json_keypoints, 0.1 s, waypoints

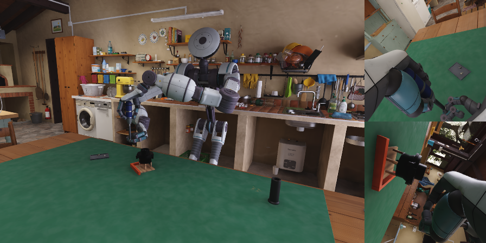R 763 -177 152, 97 -16 -20, 19 98 10, 0, tips 26 49 133, 28 67 135, 9 56 79. L 759 -177 299, -1 -5 -100, -63 77 -3, 27, tips 21 -33 153, 33 -80 154, 9 -81 154. Base. Camera 1669 665 531, -86 -46 -21, -48 88 2
{"right": {"points": [647.3, -157.7, 176.0, 761.3, -187.2, 150.7, 765.0, -167.6, 152.6], "thumb": [25.6, 48.9, 133.2], "index": [27.5, 67.3, 135.1], "middle": [8.9, 55.7, 78.7]}, "left": {"points": [760.0, -171.2, 418.8, 744.3, -158.8, 298.2, 774.0, -194.8, 299.7], "thumb": [20.9, -33.4, 152.9], "index": [33.3, -80.2, 154.4], "middle": [9.2, -80.9, 153.9]}, "base": [0.0, 0.0, 0.000]}

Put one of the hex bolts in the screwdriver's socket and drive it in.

{"right": {"points": [646.9, -157.7, 176.0, 760.9, -187.2, 150.7, 764.6, -167.6, 152.6], "thumb": [25.1, 52.9, 131.9], "index": [28.6, 62.7, 132.5], "middle": [8.9, 55.7, 79.3]}, "left": {"points": [758.6, -172.5, 419.5, 747.5, -166.3, 299.1, 770.6, -189.4, 300.2], "thumb": [24.1, -60.9, 144.4], "index": [31.1, -67.4, 150.0], "middle": [8.2, -68.3, 149.1]}, "base": [0.9, 0.1, 0.000]}
